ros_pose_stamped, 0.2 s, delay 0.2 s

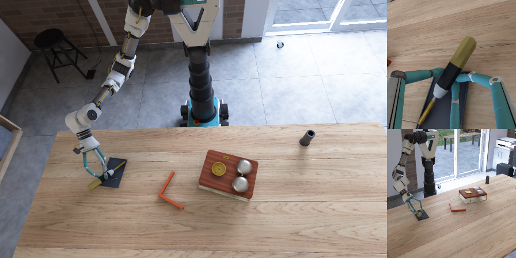R 628 -457 806, 69 28 -67, -27 -76 -59, 19, tips 0 -23 198, 4 12 195, -4 12 195. Base. Camera 951 65 1808, -49 -9 -86, -2 100 -9
pose: {position: {x: 0.6277, y: -0.4572, z: 0.8060}, orientation: {x: -0.881, y: 0.245, z: -0.322, w: 0.248}}
gripper: {position: 0.0189}
thumb: {thumb_x: 0.0000, thumb_y: -0.0228, thumb_z: 0.1983}
index: {index_x: 0.0035, index_y: 0.0120, index_z: 0.1952}
middle: {middle_x: -0.0038, middle_y: 0.0117, middle_z: 0.1946}
base: {forward: 0.0000, left: 0.0000, turn_left: 0.000}

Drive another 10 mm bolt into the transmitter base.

pose: {position: {x: 0.6325, y: -0.4466, z: 0.8012}, orientation: {x: -0.903, y: 0.212, z: -0.284, w: 0.241}}
gripper: {position: 0.0195}
thumb: {thumb_x: -0.0010, thumb_y: 0.0097, thumb_z: 0.1864}
index: {index_x: -0.0166, index_y: -0.0102, index_z: 0.1821}
middle: {middle_x: 0.0171, middle_y: -0.0094, middle_z: 0.1817}
base: {forward: 0.0000, left: -0.0001, turn_left: 0.000}
